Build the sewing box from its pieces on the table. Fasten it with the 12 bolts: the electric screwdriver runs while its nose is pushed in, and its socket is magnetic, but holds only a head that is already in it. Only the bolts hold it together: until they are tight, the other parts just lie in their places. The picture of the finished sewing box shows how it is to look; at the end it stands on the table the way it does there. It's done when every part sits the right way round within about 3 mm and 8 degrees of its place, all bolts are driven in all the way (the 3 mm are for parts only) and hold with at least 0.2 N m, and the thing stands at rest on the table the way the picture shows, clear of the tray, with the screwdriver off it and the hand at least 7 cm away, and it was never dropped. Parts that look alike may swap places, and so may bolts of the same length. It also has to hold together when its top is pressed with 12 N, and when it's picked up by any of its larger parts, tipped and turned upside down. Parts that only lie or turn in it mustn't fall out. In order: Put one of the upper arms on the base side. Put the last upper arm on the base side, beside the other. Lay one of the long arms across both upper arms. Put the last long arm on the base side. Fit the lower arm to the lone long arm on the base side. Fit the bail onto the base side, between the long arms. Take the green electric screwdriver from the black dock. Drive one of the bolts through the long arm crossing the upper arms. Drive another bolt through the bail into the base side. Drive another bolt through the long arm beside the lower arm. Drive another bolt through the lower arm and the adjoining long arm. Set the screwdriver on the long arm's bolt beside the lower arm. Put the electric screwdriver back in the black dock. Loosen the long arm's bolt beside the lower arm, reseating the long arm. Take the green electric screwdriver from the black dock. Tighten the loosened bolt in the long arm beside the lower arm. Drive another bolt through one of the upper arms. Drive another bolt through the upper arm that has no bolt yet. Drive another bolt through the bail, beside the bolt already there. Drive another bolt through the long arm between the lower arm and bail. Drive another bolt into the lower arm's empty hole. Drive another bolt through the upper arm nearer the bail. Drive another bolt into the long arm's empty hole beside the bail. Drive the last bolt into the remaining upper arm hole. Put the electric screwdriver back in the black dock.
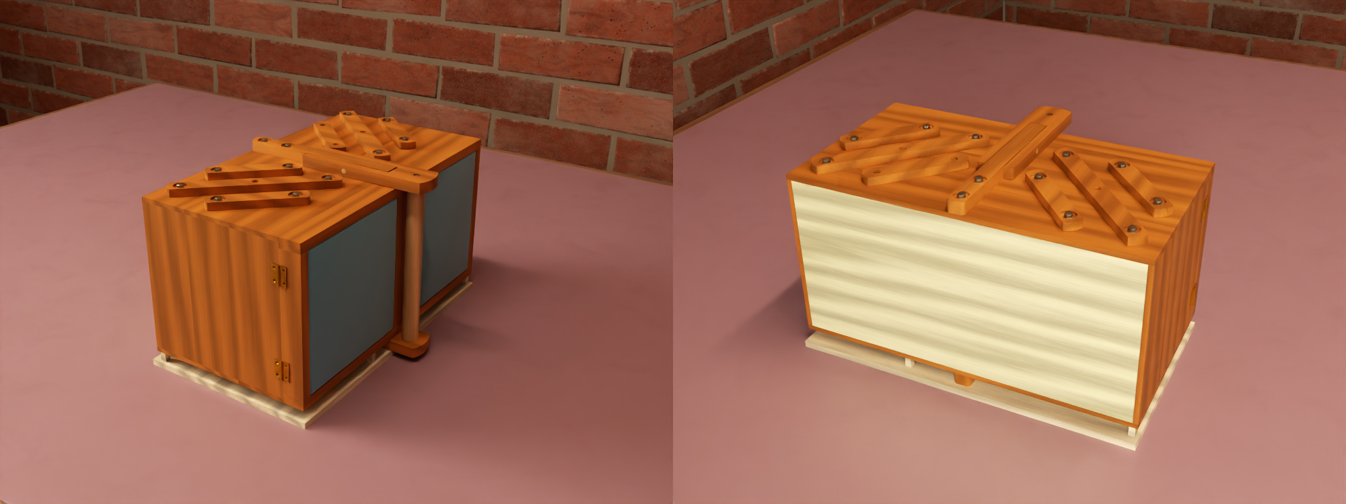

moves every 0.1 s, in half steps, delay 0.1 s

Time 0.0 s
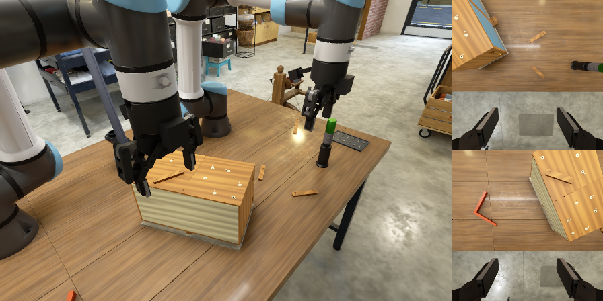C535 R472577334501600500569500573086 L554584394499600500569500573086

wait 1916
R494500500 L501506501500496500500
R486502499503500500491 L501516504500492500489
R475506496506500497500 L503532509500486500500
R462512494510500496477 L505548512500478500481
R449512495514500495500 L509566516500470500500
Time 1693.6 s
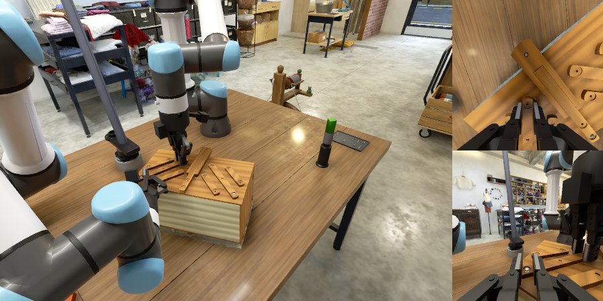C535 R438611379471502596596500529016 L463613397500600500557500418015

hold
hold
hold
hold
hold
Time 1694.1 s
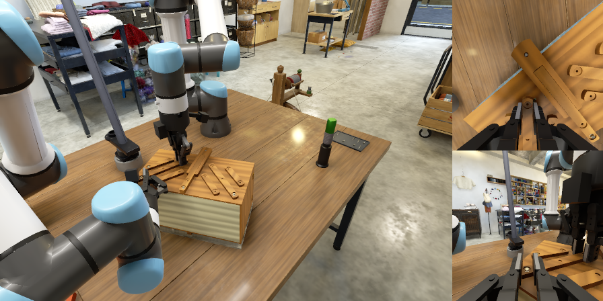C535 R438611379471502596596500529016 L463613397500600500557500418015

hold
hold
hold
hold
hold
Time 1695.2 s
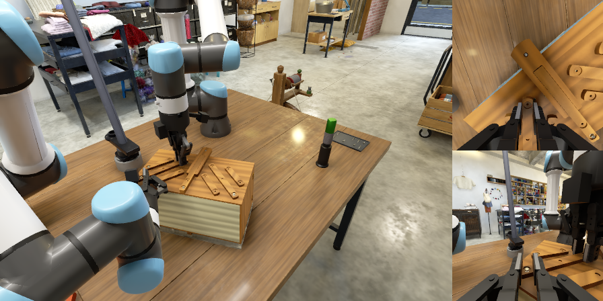C535 R438611379471502596596500529016 L463613397500600500557500418015

hold
L503500497500504500500
hold
hold
hold
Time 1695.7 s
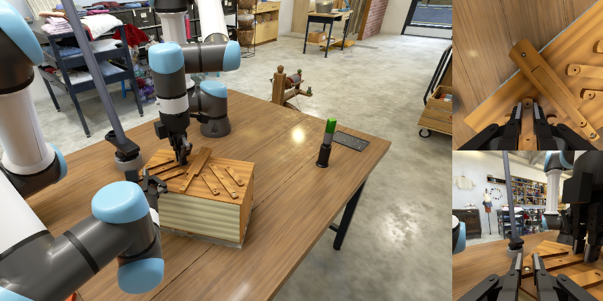C535 R438611379471502596596500529016 L463613397499600500555501417015

hold
hold
hold
hold
hold
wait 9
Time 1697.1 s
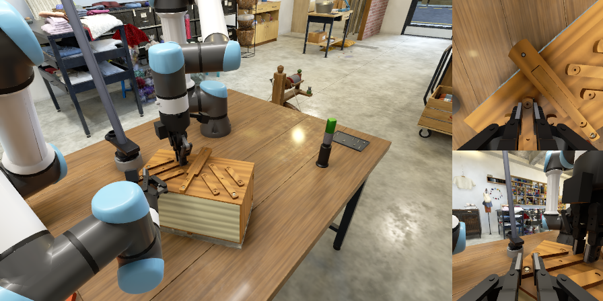C535 R438611379471502596596500529016 L463613397499600500555501416015

hold
hold
hold
hold
hold
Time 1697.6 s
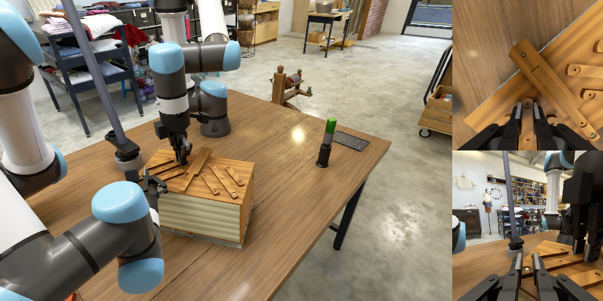C535 R438611379471502596596500529016 L463613397499600500555501416015

hold
hold
hold
hold
hold
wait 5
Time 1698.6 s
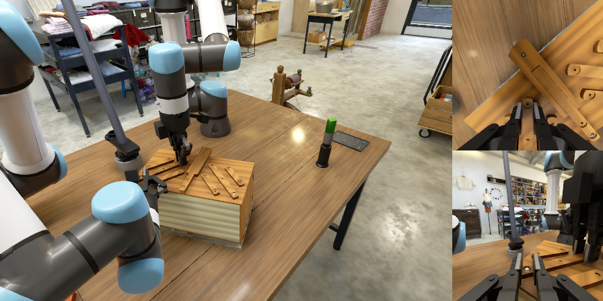C535 R438611379471502596596500529016 L463613397499600500555501416015

hold
hold
hold
hold
hold
hold
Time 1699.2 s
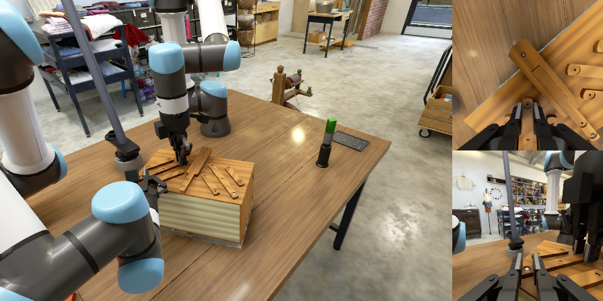C535 R438611379471502596596500529016 L463613397499600500555501416015

hold
hold
hold
L501500499499500499500
L500500500499498499500
L499500501
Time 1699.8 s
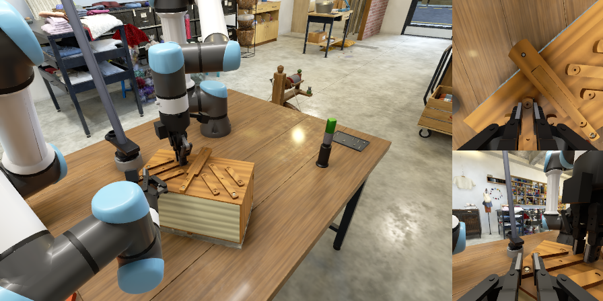C535 R438611379471502596596500529016 L463613397500600500555500417015

L497500503500496500500
L497498503500494500500
L496498504
L497500503500496500500
L497500503500496500500
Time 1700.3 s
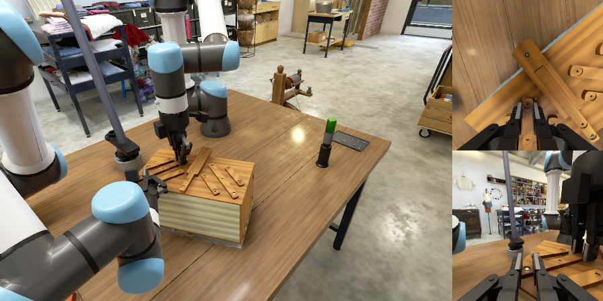C535 R438611379471502596596500529016 L462613398500600500558500419015

L497500503500496500500
hold
hold
hold
hold
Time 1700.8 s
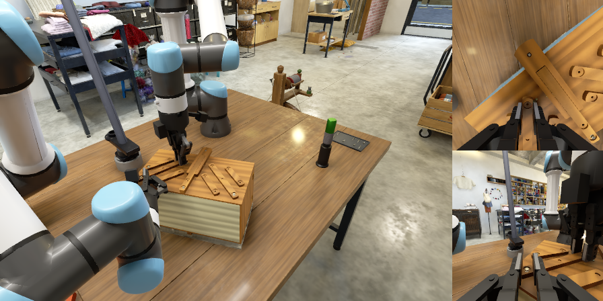C535 R438611379471502596596500529016 L462613398500600500559500419015

hold
hold
hold
hold
hold
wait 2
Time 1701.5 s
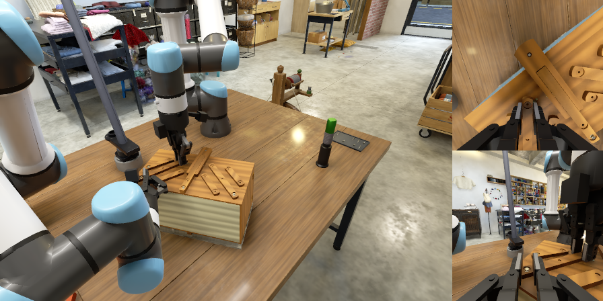C535 R438611379471502596596500529016 L462613398500600500559499419015

hold
hold
hold
hold
hold
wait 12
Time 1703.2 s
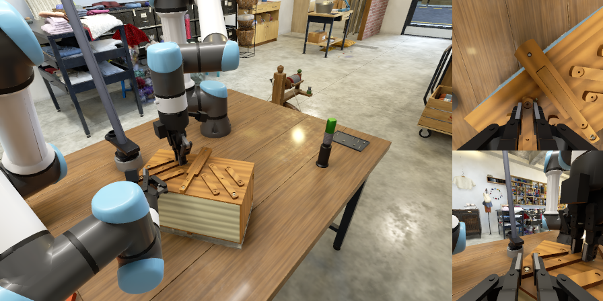C535 R438611379471502596596500529016 L462613398500600500559499419015

hold
hold
hold
hold
hold
